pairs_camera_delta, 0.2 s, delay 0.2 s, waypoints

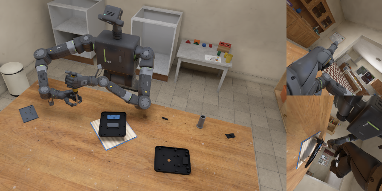R -415 55 1387, 75 58 -31, 62 -47 63, 3, tips 18 34 107, 18 61 108, 6 43 72, -10 41 63, -22 39 57. L -460 -123 1268, -92 -37 13, 30 -44 85, 0, tips 66 -95 80, 21 -40 76, 5 -38 75, -11 -38 74, -29 -45 74. Base. Camera 1126, 7 -76 -65

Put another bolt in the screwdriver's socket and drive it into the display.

R: position x=-6 y=+4 z=+10 grip=-1 thumb thumb_x=+0 thumb_y=+0 thumb_z=+0 index index_x=+0 index_y=+0 index_z=+0 middle middle_x=+0 middle_y=+0 middle_z=+2 ring ring_x=+0 ring_y=+0 ring_z=+2 little little_x=+0 little_y=+1 little_z=+2 | L: position x=+1 y=-8 z=-6 rotation rx=-0.6 ry=+0.8 rz=+0.3 thumb thumb_x=-2 thumb_y=-1 thumb_z=+0 index index_x=+1 index_y=-1 index_z=-4 middle middle_x=+0 middle_y=-1 middle_z=-5 ring ring_x=+0 ring_y=-1 ring_z=-4 little little_x=+0 little_y=-1 little_z=-1 | base forward=+0 left=+0 turn_left=+0.0
